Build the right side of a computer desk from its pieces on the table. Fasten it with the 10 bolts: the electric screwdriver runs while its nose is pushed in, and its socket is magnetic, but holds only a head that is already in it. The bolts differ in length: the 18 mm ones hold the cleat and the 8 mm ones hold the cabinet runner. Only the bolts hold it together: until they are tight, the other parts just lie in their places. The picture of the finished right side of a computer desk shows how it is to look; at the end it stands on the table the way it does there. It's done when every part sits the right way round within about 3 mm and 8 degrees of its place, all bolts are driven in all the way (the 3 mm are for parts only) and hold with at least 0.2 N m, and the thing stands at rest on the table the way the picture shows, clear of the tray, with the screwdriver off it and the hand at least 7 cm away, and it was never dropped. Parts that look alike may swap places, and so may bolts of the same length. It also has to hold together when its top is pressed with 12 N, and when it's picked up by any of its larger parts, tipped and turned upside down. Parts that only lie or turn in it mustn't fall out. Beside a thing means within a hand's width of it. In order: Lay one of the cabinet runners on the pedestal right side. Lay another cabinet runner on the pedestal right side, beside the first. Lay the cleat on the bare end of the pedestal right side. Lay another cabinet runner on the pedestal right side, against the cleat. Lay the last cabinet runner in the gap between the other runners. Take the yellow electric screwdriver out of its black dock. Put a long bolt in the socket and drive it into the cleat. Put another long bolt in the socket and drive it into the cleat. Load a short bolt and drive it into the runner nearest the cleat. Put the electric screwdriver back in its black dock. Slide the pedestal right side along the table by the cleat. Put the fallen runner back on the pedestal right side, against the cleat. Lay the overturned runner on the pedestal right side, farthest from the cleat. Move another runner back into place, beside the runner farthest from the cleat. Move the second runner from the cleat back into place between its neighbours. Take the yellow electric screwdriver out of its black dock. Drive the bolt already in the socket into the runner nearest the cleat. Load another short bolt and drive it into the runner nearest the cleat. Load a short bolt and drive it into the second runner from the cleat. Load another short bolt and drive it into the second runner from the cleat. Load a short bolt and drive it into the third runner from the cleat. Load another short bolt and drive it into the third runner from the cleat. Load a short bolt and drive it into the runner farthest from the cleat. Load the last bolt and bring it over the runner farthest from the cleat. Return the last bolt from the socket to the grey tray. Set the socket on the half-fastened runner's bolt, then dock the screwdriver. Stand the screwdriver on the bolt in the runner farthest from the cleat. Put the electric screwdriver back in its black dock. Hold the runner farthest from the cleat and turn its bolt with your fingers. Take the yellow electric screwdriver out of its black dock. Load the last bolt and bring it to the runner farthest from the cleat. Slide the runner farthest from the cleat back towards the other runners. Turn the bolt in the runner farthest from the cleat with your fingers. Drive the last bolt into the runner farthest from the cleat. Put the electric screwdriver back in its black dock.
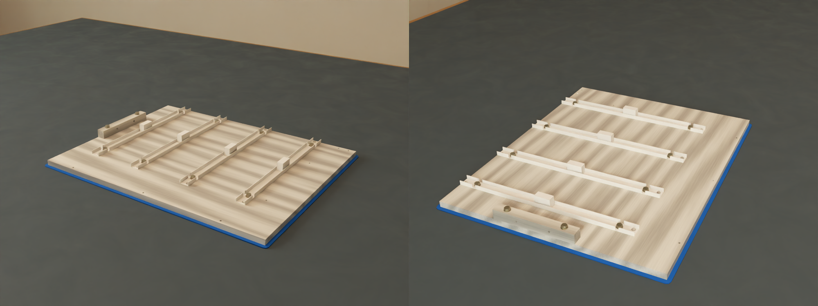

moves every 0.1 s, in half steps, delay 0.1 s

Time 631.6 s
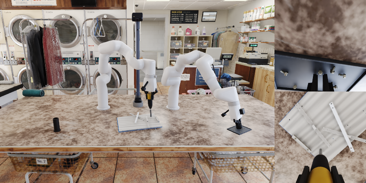C516 R524609594500600500418500558035e440519654 L683651554523594475574499567008e601535615

R501502502
R501500502
hold
hold
hold
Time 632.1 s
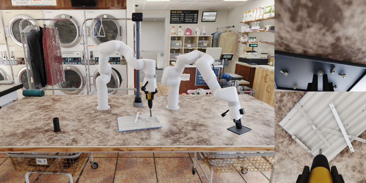C516 R524609594500600500418500558035e440519654 L683651554523594475574499567008e601535615

hold
hold
hold
hold
hold
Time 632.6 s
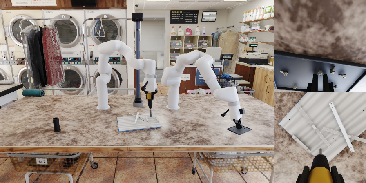C516 R524609594500600499418500558035e440519654 L683651554523594475574499567008e601535615

hold
hold
hold
hold
hold
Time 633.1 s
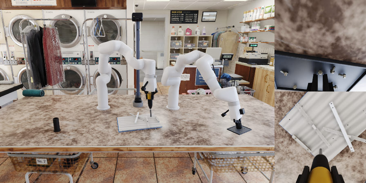C516 R524609594500600500418500558035e440519654 L683651554523594475574499567008e601535615

hold
hold
hold
hold
hold
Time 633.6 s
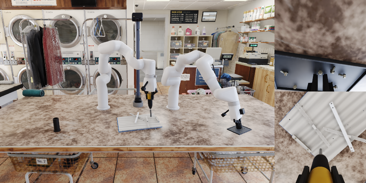C516 R524609594500600500418500558035e440519654 L683651554523594475574499567008e601535615

hold
hold
R500504500
R500502500
hold
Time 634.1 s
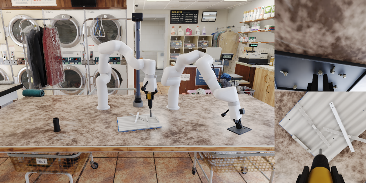C516 R524609594500600500418500558035e440519654 L683651554523594475574499567008e601535615

hold
hold
hold
hold
hold
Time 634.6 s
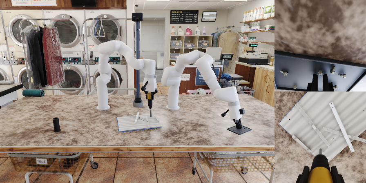C516 R524609594500600500418500558035e440519654 L683651554523594475574499567008e601535615

hold
hold
hold
hold
hold
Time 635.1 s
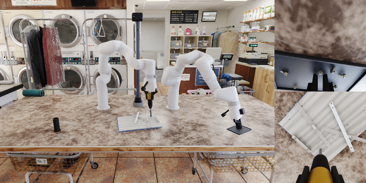C516 R524609594500600500418500558035e440519654 L683651554523594475574499567008e601535615

hold
hold
hold
hold
hold
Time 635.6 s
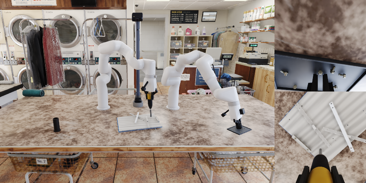C516 R524609594500600500418500558035e440519654 L683651554523594475574499567008e601535615

hold
hold
hold
hold
hold
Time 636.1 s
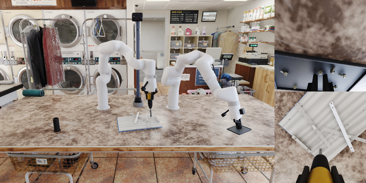C516 R524609594500600500418500558035e440519654 L683651554523594475574499567008e601535615

hold
hold
hold
hold
hold
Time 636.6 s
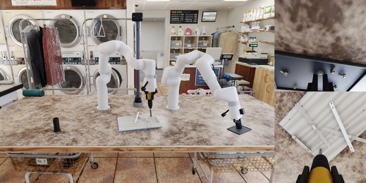C516 R524609594500600500418500558035e440519654 L683651554523594475574499567008e601535615

hold
hold
hold
hold
hold
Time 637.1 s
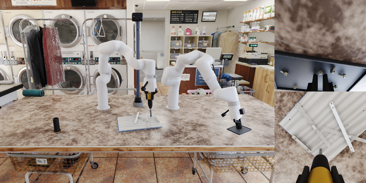C516 R524609594500600499418500558035e440519654 L683651554523594475574499567008e601535615

hold
hold
hold
hold
hold
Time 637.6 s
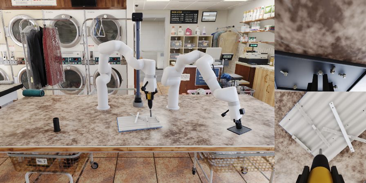C516 R524609594500600500418500558035e440519654 L683651554523594475574499567008e601535615

hold
hold
hold
hold
hold
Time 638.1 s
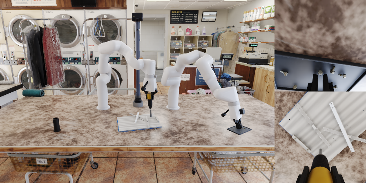C516 R524609594500600500418500558035e440519654 L683651554523594475574499567008e601535615

hold
hold
hold
hold
hold
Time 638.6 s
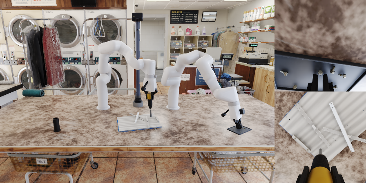C516 R524609594500600500418500558035e440519654 L683651554523594475574499567008e601535615

hold
hold
hold
hold
hold
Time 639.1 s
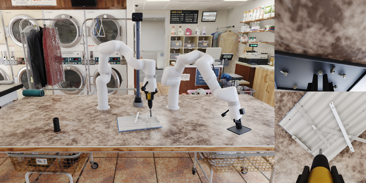C516 R524609594500600499418500558035e440519654 L683651554523594475574499567008e601535615

hold
hold
hold
hold
hold
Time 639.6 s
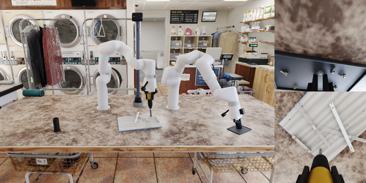C516 R524609594500600499418500558035e440519654 L683651554523594475574499567008e601535615

hold
hold
hold
hold
hold
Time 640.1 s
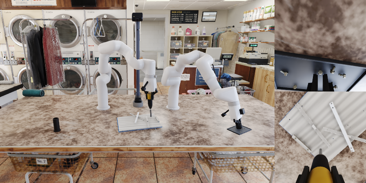C516 R524609594500600500418500558035e440519654 L683651554523594475574499567008e601535615

hold
hold
hold
hold
hold
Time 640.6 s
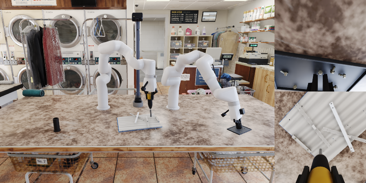C516 R524609594500600500418500558035e440519654 L683651554523594475574499567008e601535615

hold
hold
hold
hold
hold
